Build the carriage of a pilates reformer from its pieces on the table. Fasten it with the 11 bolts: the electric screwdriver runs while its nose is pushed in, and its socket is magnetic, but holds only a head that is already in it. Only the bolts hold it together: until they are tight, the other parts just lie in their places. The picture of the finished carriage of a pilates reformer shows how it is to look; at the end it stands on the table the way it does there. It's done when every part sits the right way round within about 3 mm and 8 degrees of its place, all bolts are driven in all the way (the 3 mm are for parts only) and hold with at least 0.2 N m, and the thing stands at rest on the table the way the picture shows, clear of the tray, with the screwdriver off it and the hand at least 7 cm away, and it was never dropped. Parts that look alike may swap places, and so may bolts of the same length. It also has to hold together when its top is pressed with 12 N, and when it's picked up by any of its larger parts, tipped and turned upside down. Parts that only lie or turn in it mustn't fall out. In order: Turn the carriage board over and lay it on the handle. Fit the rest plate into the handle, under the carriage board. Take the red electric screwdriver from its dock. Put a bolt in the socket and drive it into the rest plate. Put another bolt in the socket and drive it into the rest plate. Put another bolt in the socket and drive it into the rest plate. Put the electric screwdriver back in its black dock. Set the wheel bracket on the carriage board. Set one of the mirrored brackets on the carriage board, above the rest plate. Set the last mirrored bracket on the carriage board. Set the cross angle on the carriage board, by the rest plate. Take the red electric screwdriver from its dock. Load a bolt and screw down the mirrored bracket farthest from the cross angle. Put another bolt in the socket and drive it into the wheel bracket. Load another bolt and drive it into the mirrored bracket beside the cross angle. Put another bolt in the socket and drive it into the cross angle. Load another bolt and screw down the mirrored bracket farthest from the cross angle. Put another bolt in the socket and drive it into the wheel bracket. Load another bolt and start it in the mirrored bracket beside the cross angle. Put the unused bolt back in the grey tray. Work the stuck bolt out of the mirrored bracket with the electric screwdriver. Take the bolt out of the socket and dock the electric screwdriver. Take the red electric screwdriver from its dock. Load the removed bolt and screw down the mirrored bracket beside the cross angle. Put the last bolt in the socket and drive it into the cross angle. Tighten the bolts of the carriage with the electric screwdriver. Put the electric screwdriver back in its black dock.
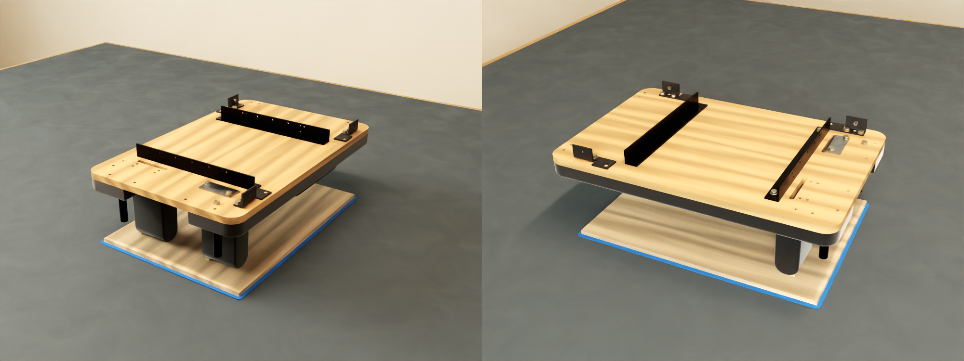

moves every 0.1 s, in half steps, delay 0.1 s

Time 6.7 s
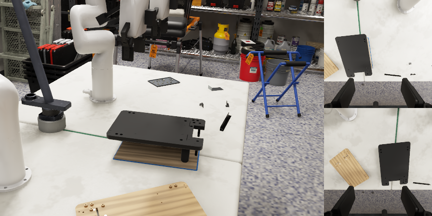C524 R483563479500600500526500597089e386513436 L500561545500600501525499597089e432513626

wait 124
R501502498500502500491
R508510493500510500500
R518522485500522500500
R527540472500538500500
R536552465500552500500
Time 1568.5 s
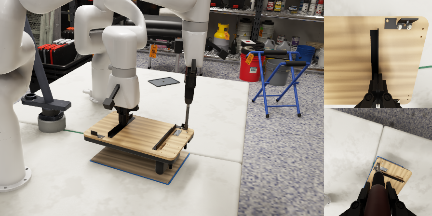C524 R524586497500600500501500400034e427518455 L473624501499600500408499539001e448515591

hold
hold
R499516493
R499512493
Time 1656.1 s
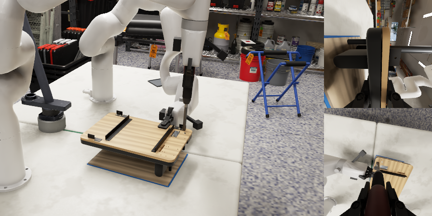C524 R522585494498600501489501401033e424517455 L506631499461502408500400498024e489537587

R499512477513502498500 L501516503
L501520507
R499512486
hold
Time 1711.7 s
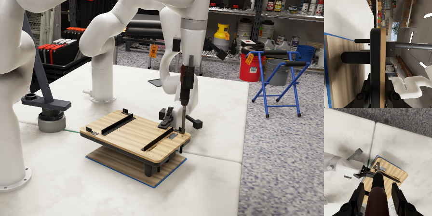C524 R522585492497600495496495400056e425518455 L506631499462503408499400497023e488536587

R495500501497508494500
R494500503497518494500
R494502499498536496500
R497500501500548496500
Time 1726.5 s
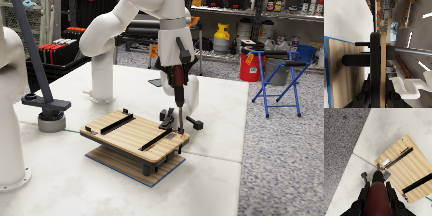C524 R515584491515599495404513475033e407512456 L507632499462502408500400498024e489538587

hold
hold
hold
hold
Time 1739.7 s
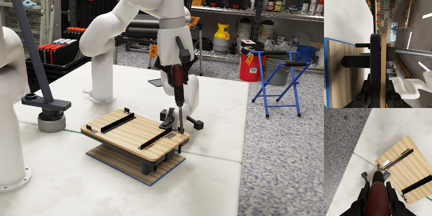C524 R515584491516599496404514474033e406512456 L508632499462502408500400498024e489537587

hold
R493508501
hold
hold
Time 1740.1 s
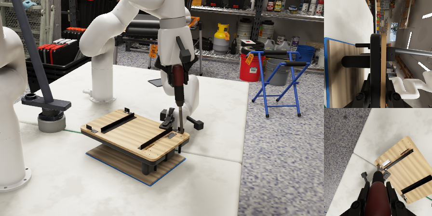C524 R515584491516599496404514474033e406512456 L508632499462502407500400498024e489538587

hold
R496508500500492504500
R499508497500482504500
R502508497499478506500
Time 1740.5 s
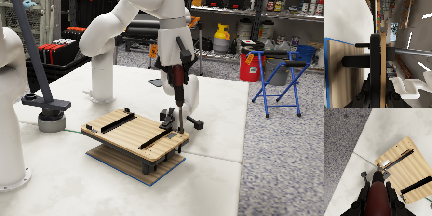C524 R515584491515599497407513467033e406512456 L508632499462502407500400498024e489538587

R502506497499476506500
R503506495500476504500
R504504493500478504500
R506504494501476507500
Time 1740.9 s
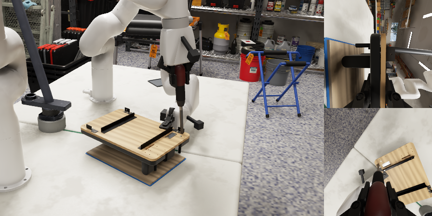C524 R516584490513599498412511453033e408512456 L508632500462502407499400498024e489538587

R506504494499476506500
R505504496500484504500
R502504497
hold
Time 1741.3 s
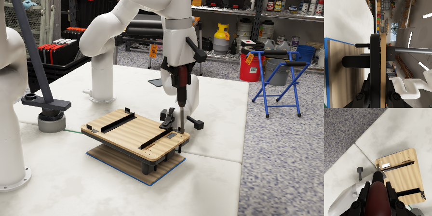C524 R517583489511599499418509443033e410513456 L508632500462502407500400498024e489538587

hold
hold
R500506500
R500504500
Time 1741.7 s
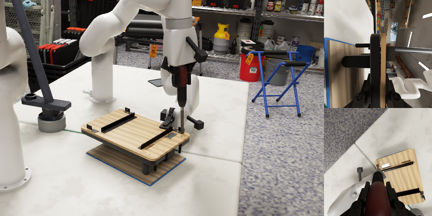C524 R517584489512599499418509443033e410513456 L508632500462501407500400499024e489538587

hold
hold
R498504499
R498506499
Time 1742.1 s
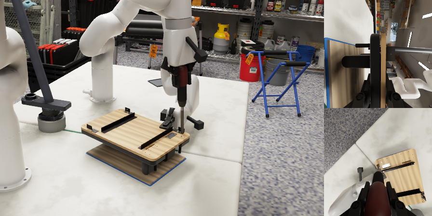C524 R517584489512599499418509443033e410513456 L508632500462502407499400498024e489538587

hold
R498504499
hold
R498504499
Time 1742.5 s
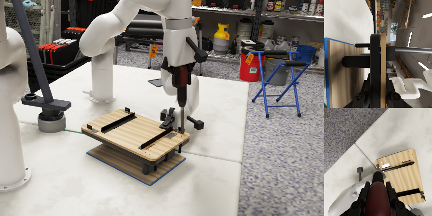C524 R517584489511599499418509443033e410513456 L508632500462502407499400498024e489538587

hold
hold
R498506499
R500504500
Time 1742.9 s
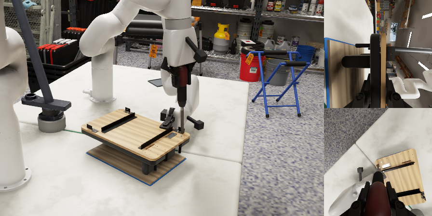C524 R517584489512599499418509443033e410513456 L508632500462502407500400498024e489538587

hold
R498504499
R498504499500494504500
R499504497500484504500
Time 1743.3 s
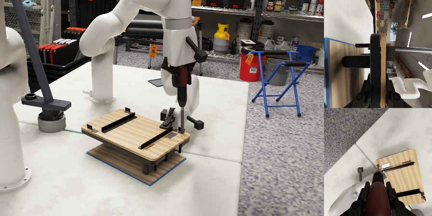C524 R517584489512599499419509442033e410513456 L508632500462502407499400498024e489538587

R498504496501478503500
R500502496501476503500
R500504496501476503500
R500504496499476502500
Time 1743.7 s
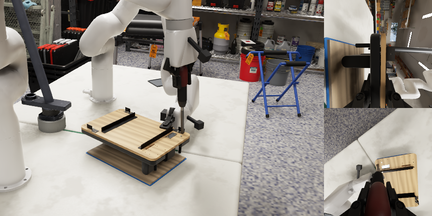C524 R517584489511599501430509429033e409513456 L508632500462502407500400498024e489538587

R499504495499476502500
R500504496498476503500
R500504496500476504500
R502504497498476503500
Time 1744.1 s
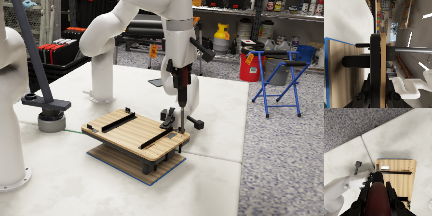C524 R518584488511599503445509417033e410513455 L508632500462502407499400498024e489538587

R500502496499478502500
R500504496499476502500
R500502496499476502500
R502504497499476502500
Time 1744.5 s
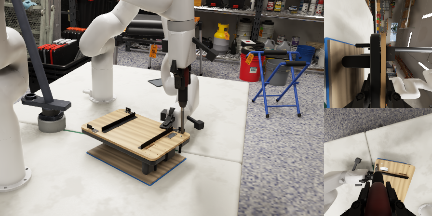C524 R518584487511599505460509409033e410513455 L508632500462502407499400498024e489538587

R502502497499476502500
R502502497499478502500
R500502496499484502500
R499504497499492502500
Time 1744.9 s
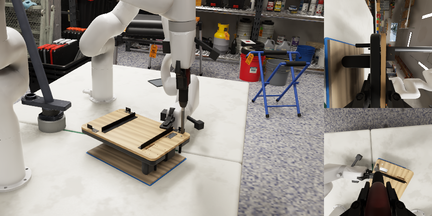C524 R518584487510599507474509404033e410513455 L508632500462502407499400498024e489538587

R499502497
hold
hold
R498502499498500503500
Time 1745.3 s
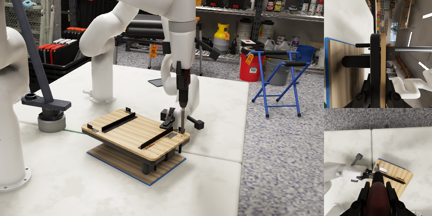C524 R519584487510599506474509404033e410513455 L508632500462502407499400498024e489538587

hold
hold
hold
hold
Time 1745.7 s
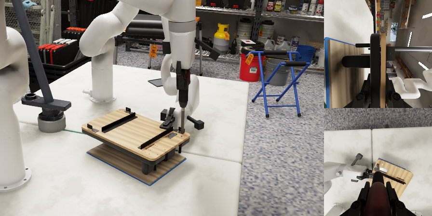C524 R518584487510599507474510404033e410513455 L508632500462502407500400498024e489538587

R501504498498498503500
R501504498498492503500
R501502498498482503500
R502504497498478503500
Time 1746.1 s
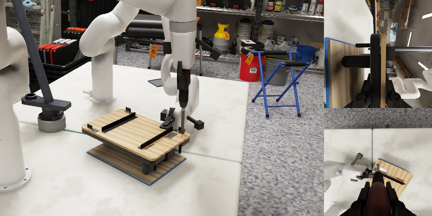C524 R519584486509599507480509402033e411513455 L508632500462502407500400498024e489538587

R504502498499476502500
R502502497499476502500
R502502497499476502500
R501504498497476501500
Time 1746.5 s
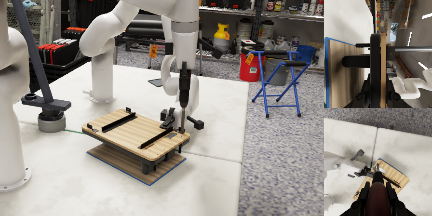C524 R519584486508599509497509400033e412513455 L508632500462502407499400498024e489538587

R501502498499476502500
R501502498499478502500
R503502499499476502500
R503504499499476502500
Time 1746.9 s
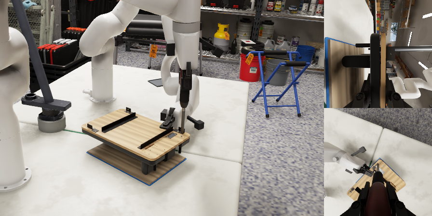C524 R520584486506599510514509401033e413513454 L508632500462502407499400498024e489538587

R502502501496476502500
R503502499499476502500
R503502499499476502500
R503502499499476502500
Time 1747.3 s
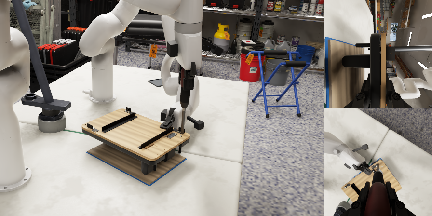C524 R521584485504599511532509406033e415514454 L508632500462502407500400498024e489538587

R502502501497476501500
R503502499499476502500
R503504499499476502500
R503504499499476502500
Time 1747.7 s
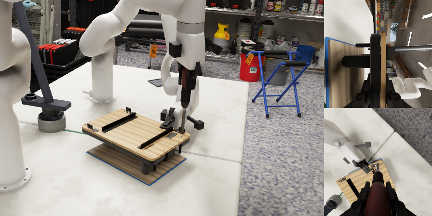C524 R522584486502599511550508414033e417514454 L508632500462501407500400499024e489538587

R503502499499476502500
R503502502499476502500
R504502500499478502500
R503504502497476501500
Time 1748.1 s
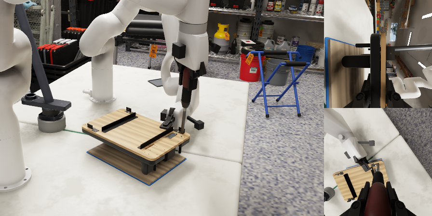C524 R523584486500599511562509422033e419515454 L508632500462502407499400498024e489538587

R502502501498478499500
R500502500500486500500
hold
R500504500497498501500
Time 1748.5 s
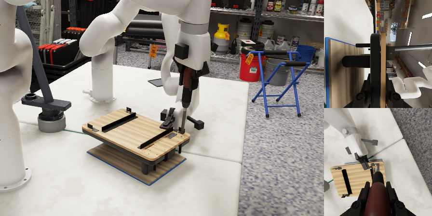C524 R523584485499599512570509429033e420515453 L508632500462502407499400498024e489537587

hold
hold
hold
hold
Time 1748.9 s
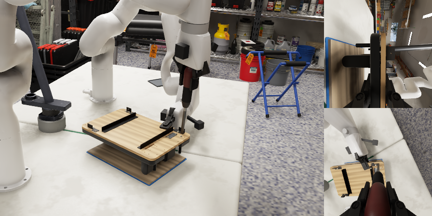C524 R523584486500599512570509430033e420515453 L508632500462502407500400498024e489538587

hold
hold
hold
hold
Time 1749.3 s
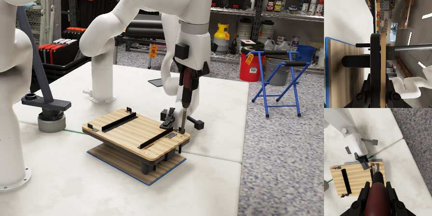C524 R523584486500599511571508430033e420515454 L508632500462502407499400498024e489538587

hold
hold
hold
hold
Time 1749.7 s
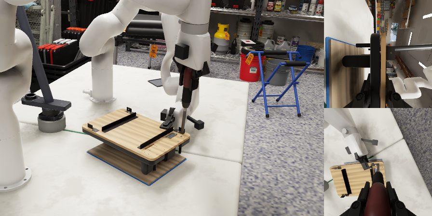C524 R523584486500599511571508430033e420515454 L508632500462502407499400498024e489538587

hold
hold
hold
hold
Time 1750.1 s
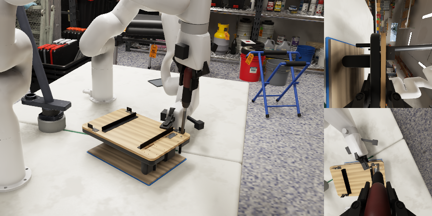C524 R523584486500599511570508429033e420515453 L508632500462502407499400498024e489537587

hold
hold
hold
R500502500
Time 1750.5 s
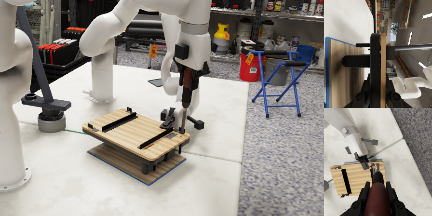C524 R523584486500599511570508430033e420515453 L508632500462502407499400498024e489538587

hold
hold
hold
hold
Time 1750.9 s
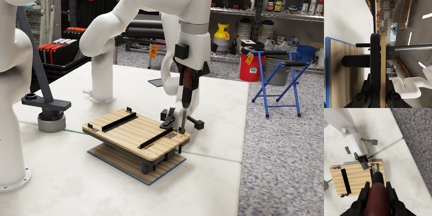C524 R523584486500599511570508430033e420515454 L508632500462502407500400499024e489538587

hold
hold
hold
hold
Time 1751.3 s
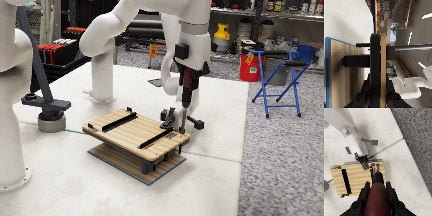C524 R523584486500599511570508430033e420515453 L508632500462502407499400498024e489538587

hold
hold
hold
hold
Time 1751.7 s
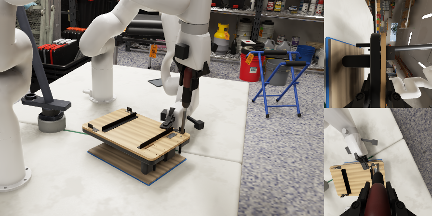C524 R523584486500599511570508430033e420515454 L508632500462502407499400498024e489538587

hold
hold
hold
hold
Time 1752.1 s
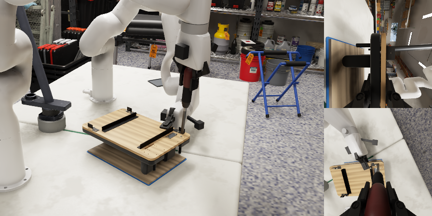C524 R523584486500599511570508429033e420515454 L508632500462502407499400498024e489538587

hold
hold
hold
hold
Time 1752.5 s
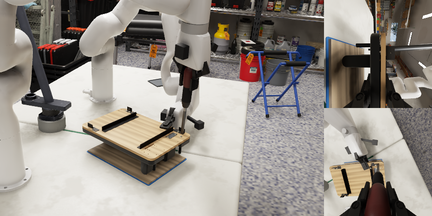C524 R523584486500599511570508429033e420515454 L508632500462502407499400498024e489538587

hold
hold
hold
hold
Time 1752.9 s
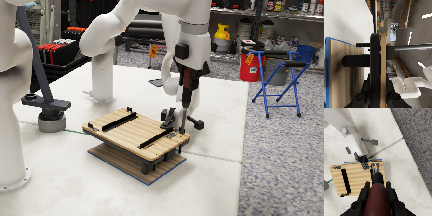C524 R523584486500599511570508429033e420515453 L508632500462502407500400498024e489538587

hold
hold
hold
hold
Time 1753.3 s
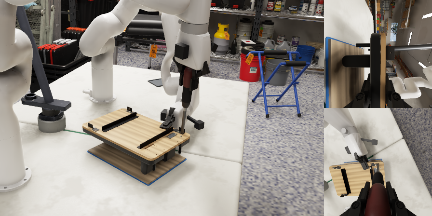C524 R523584486500599510570508429033e420515454 L508632500462502407499400498024e489538587

hold
hold
hold
hold
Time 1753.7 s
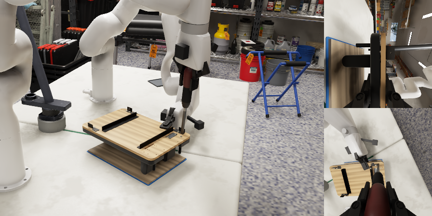C524 R523584486500599511570508429033e420515454 L508632500462502407499400498024e489538587

R498504499
hold
R498502499
hold
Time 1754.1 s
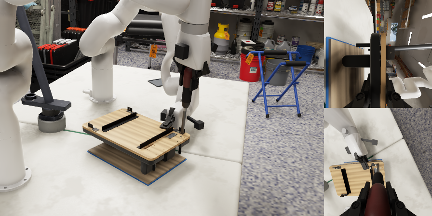C524 R523584486500599511570508429033e419515454 L508632500462502407500400498024e489538587

hold
R500502500
hold
hold
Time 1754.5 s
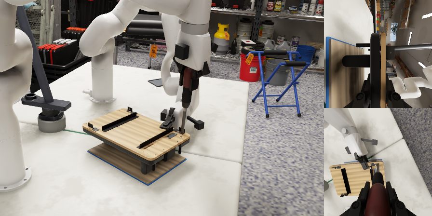C524 R523584486500599511570508429033e420515454 L508632500462502407500400498024e489538587

hold
hold
hold
hold
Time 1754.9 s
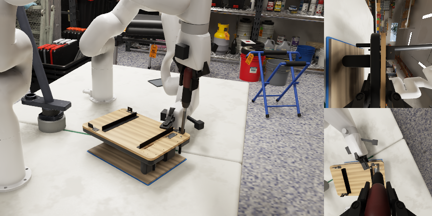C524 R523584486500599511570508429033e420515453 L508632500463502407499400498024e489538587

hold
R499504502
R500502500
hold
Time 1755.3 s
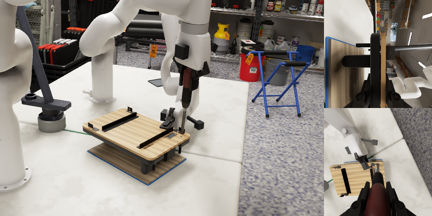C524 R523584486500599511570508429033e420515454 L508632500462502407500400498024e489538587

hold
hold
hold
R498502499
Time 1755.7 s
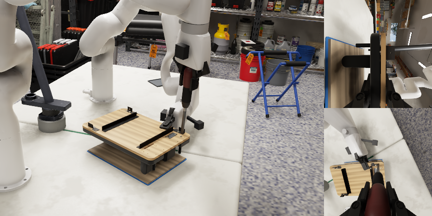C524 R523584486500599511570508429033e420515453 L508632500462502407499400498024e489537587

hold
hold
hold
hold
